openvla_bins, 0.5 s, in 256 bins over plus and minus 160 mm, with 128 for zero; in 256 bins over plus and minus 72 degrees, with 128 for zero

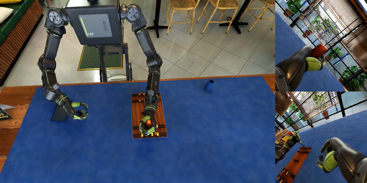R -271 112 762, 91 12 40, 12 84 -53, 2, tips 18 34 106, 18 59 108, 6 44 74, -10 40 66, -21 39 60. L 3 199 638, -75 55 -38, -66 -55 51, 0, tips 35 -64 102, 20 -38 68, 6 -36 68, -9 -32 64, -22 -30 62. Base. Camera 824, -2 -53 -85

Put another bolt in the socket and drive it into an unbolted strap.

128 128 128 128 128 128 5 128 128 128 128 128 128 128 128 128 128 128 128 128 128 128 128 130 130 128 128 128 0 128 128 128 128 128 128 128 128 128 128 128 127 128 128 128 128 128 128
